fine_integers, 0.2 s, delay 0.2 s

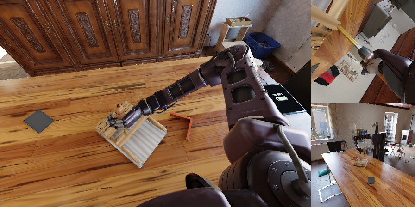R 436 12 233, 58 81 -6, -81 57 -16, 0, tips 16 58 95, 18 63 105, 4 36 101, -10 50 101, -22 74 92. Base. Head -24 53. Camera 121 -29 684, 55 -24 -80, -41 -91 0
43607,1225,23253,-8777,14156,5974,0,1601,5772,9498,1806,6320,10529,441,3598,10138,-1010,5030,10079,-2227,7367,9207,0,0,0,-4187,9263

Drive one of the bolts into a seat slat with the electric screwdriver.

43492,1018,23337,-8774,14185,5982,0,1889,8018,7546,1725,5430,10502,403,3067,9857,-1015,5007,10071,-2187,7347,9218,683,1026,177,-4188,9263
